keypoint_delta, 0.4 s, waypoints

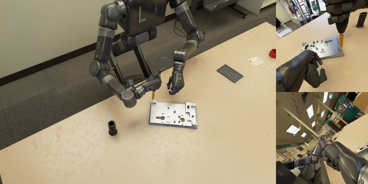R 99 825 842, 25 -8 96, 95 -15 -26, 0, tips 67 94 79, 22 33 68, 5 28 64, -11 25 60, -27 39 73. L 184 1008 846, -32 95 -2, -18 -3 98, 5, tips 18 -32 106, 18 -62 108, 7 -43 74, -9 -40 66, -21 -39 59. Base. Camera 1057, 0 77 64, 100 0 0

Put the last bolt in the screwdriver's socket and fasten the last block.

R501503499500501501500501501t498501501i500501496m500504494r500503494l500500498 L500500500t500500500i500499500m500500499r500500500l500500500 B500500500
